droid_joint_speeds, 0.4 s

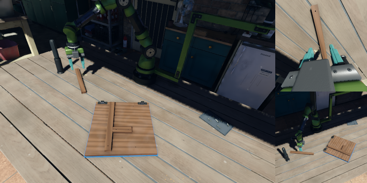R joints 40 26 -6 99 -15 65 -124, 306 -305 108, 0 0 -100, 86 -51 0, 54. Camera 792 431 593, -67 -40 -62, -57 82 8

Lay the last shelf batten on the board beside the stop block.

[0.02, 0.04, 0.00, 0.00, 0.02, -0.05, -0.01, 0.43]
